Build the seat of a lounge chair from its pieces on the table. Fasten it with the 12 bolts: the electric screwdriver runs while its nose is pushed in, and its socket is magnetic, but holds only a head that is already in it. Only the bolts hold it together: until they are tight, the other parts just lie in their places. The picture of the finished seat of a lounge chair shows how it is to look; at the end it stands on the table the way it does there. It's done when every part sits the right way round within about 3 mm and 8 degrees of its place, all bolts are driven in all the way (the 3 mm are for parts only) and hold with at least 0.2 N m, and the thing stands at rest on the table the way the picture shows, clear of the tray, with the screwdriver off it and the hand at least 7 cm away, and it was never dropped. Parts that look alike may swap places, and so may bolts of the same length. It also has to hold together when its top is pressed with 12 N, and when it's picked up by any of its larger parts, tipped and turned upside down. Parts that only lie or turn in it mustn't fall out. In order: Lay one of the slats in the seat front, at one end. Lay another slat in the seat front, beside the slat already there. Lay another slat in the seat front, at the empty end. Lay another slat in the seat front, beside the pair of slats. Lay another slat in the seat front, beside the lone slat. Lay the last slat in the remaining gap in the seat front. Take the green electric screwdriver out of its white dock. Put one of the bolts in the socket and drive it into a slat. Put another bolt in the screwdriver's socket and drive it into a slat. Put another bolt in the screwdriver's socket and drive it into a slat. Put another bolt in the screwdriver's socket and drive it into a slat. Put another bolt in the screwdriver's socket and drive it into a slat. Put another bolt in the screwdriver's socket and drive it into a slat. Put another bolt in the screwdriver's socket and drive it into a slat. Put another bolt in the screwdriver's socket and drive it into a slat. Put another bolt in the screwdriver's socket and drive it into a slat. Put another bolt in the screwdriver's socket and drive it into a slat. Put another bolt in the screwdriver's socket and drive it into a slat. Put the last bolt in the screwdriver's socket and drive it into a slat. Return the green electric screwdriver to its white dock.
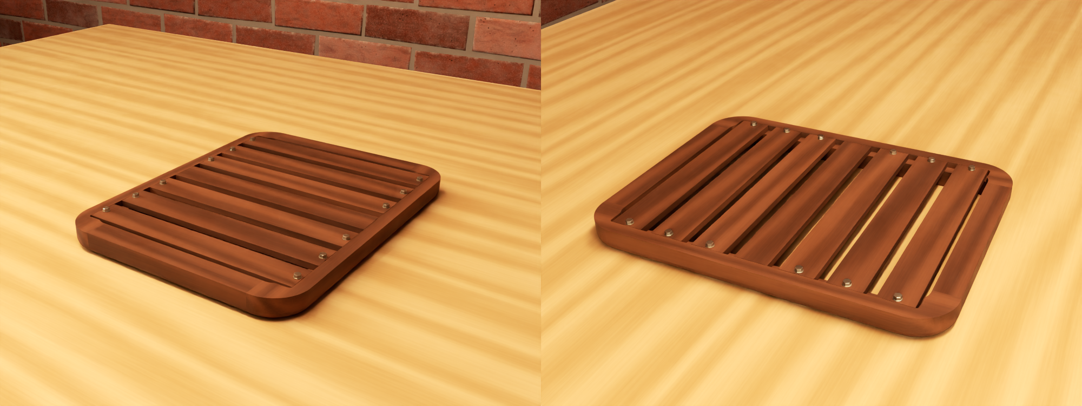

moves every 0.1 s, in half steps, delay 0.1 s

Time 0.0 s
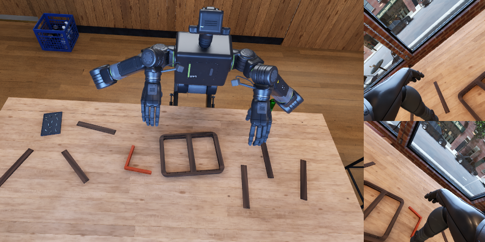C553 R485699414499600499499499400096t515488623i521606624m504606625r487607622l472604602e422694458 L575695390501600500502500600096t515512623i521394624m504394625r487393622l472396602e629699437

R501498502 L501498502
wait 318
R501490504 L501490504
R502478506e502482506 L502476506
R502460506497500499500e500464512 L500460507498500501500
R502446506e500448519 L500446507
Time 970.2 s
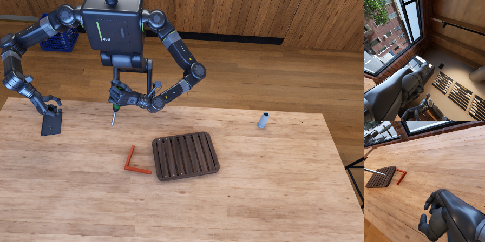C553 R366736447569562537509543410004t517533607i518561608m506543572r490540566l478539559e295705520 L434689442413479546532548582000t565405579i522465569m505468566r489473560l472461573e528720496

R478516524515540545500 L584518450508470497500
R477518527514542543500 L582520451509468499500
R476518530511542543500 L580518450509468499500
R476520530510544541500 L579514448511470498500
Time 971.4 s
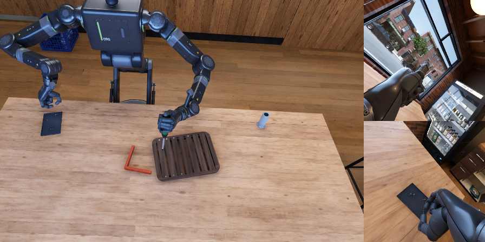C553 R349753462521598495408518466004t517533607i518561608m506543574r490540566l478540559e296706517 L483701404404481478473527592000t565405579i522465569m505468566r489473560l472461573e540718510

R471540536483552525500e516528492 L576516445511470498500
R471550533485548524500e513506477 L573516447509470496500
R476550525489536519500e509490473 L573516450509470496500
R483544514493520512500 L578516447511470498500
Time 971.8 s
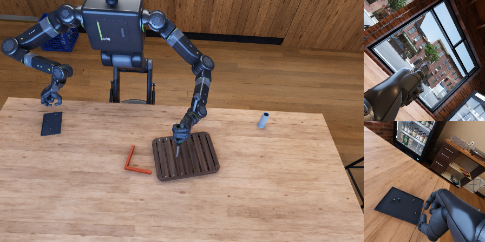C553 R343762467501598481400500496004t517533607i518561608m506543574r490540566l478540559e298707514 L498705392411484458455522587000t565405579i522465569m505468566r489473560l472461573e539718508

R492532505 L578514444511470498500
R498522504 L575516443511468498500
R499512503 L570526447511468498500
R501506502 L564538451509470496500
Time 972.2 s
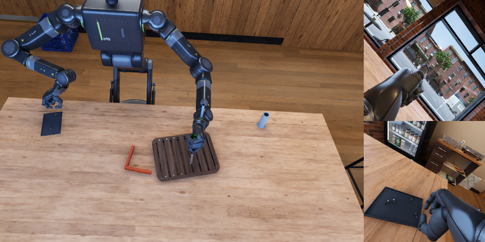C553 R342767468499598480400498498004t517533607i518561608m506543574r490540566l478540559e299709514 L514709380421488439438516577000t565405579i522465569m505468566r489473560l472461573e535718503

L548544464508478497500
L524540482
R499500503 L507526496
L499512498
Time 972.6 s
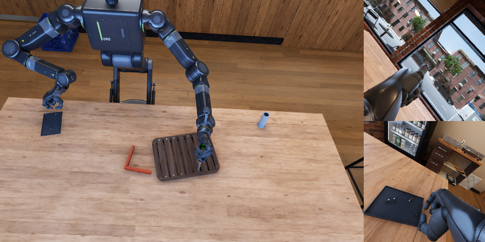C553 R343768467499598480400498498004t517533607i518561608m506543574r490540566l478540559e299709514 L521718374427491432431514571000t565405579i522465569m505468566r489473560l472461573e531720499

L497504499502500499500
R498498501
L498500501503500498500
hold
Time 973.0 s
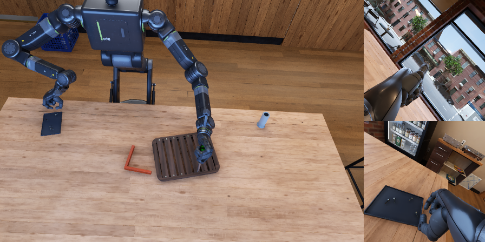C553 R343768467499598480400498498004t517533607i518561608m506543574r490540566l478540559e299709514 L520719373427491432431514571000t565405579i522465569m505468566r489473560l472461573e530720499

hold
hold
hold
hold
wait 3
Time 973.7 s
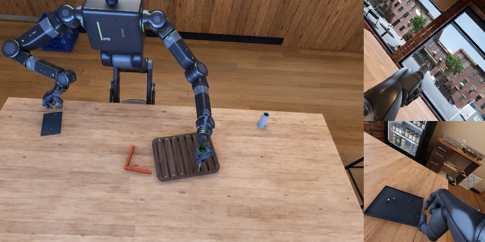C553 R342768467499598480400498498004t517533607i518561608m506543574r490540566l478540559e299709514 L520719373427492432431514571000t565405579i522465569m505468566r489473560l472461573e530720499

hold
hold
hold
hold
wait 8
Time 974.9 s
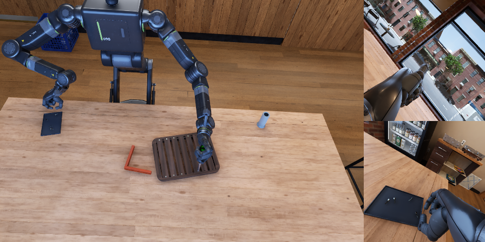C553 R342768467499598480400498498004t517533607i518561608m506543574r490540566l478540559e299709514 L520719373427492432431514571000t565405579i522465569m505468566r489473560l472461573e530720499

hold
hold
hold
hold
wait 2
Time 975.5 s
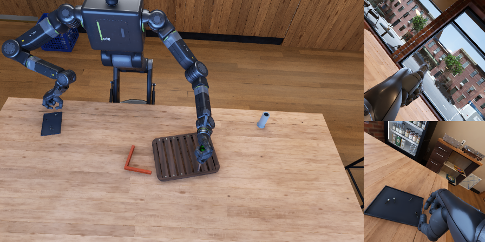C553 R342768467499598480400498498004t517533607i518561608m506543574r490540566l478540559e299709514 L520719373427492432431514571000t565405579i522465569m505468566r489473560l472461573e530720499

hold
hold
hold
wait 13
Li500498494
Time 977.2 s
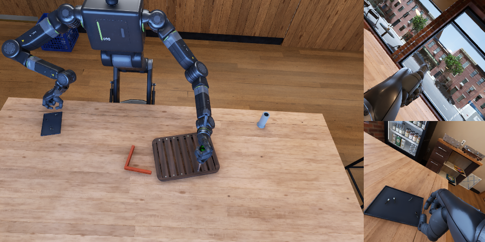C553 R342768467499598480400498498004t517533607i518561608m506543574r490540566l478540559e299709514 L520719373427492432431514571000t565405579i522465569m505468566r489473560l472461573e530720499

hold
L495498503m500496493
L494500502
L494502502
hold
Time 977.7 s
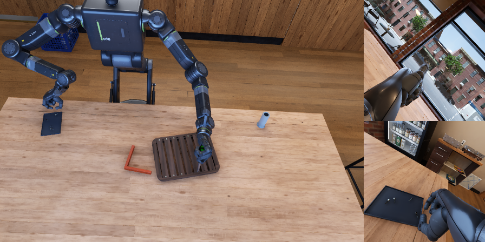C553 R342768467499598480400498498004t517533607i518561608m506543574r490540566l478540559e299709514 L520720373427492432431514571000t565405579i521465568m505469565r489473560l472461573e530720499

L497500502
hold
L498500504
L498498504
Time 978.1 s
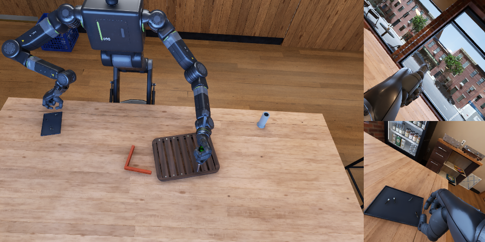C553 R342768467499598480400498498004t517533607i518561608m506543574r490540566l478540559e299709514 L519721373427492432431514571000t565405579i521465568m505469565r489473560l472461573e530720499

hold
hold
hold
hold
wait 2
